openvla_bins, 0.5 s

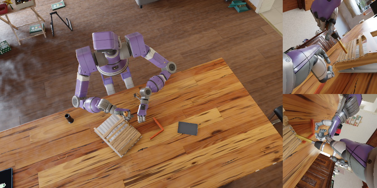R -77 203 1550, 48 86 -16, 86 -43 26, 0, tips 66 96 78, 21 32 75, 5 28 62, -11 28 52. L -6 204 1687, -1 85 52, 19 -51 84, 2, tips 18 -34 106, 18 -60 108, 7 -43 74, -10 -40 66. Base. Camera 2397, -7 -53 -84

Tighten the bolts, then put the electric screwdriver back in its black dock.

134 128 137 128 128 128 0 128 128 128 128 128 128 128 128 128 128 128 128 128 128 128 128 128 128 5 128 128 128 128 128 128 128 128 128 128 128 128 128 128 128
